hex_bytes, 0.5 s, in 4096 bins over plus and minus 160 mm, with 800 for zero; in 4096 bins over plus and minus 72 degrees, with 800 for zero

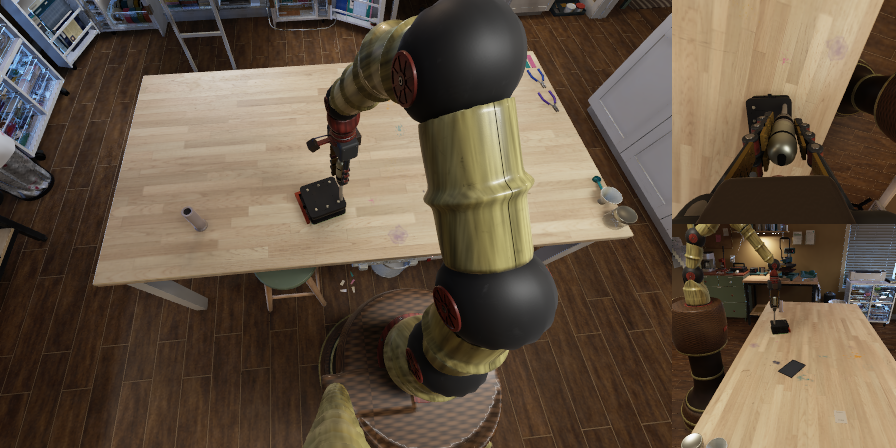R 18 763 515, 0 100 -1, 40 -1 -92, 32. Base. Camera 1000, 0 91 42, 100 0 0

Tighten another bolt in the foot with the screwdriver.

7A97D484E800800800FFF800800800
